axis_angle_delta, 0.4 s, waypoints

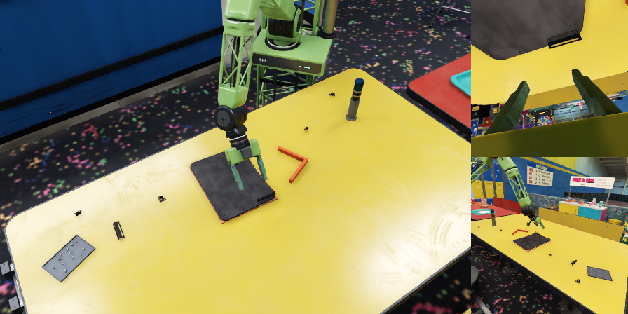R 921 115 879, 46 47 -75, -71 70 0, 81. Base. Camera 1769 372 1971, -64 -24 -73, -32 95 -3

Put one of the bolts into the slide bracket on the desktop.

position: 0.0 0.0 0.0; rotation: 0.89 -0.43 0.15 0.1; gripper: 8.1
base: 7.6 -6.2 -1.6
